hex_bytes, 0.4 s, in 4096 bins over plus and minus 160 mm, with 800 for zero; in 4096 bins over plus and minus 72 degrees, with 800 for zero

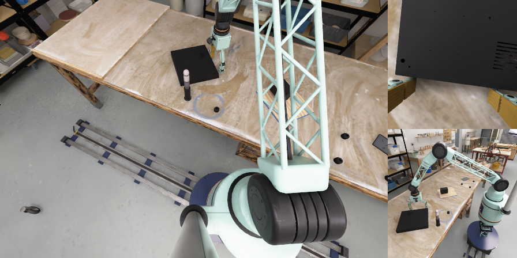R 159 785 878, 1 100 2, -28 -1 96, 160. Base. Head 0 65. Camera 803, 0 91 42, 100 0 0

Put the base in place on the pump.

ACB7A280C800800800177800800800800800
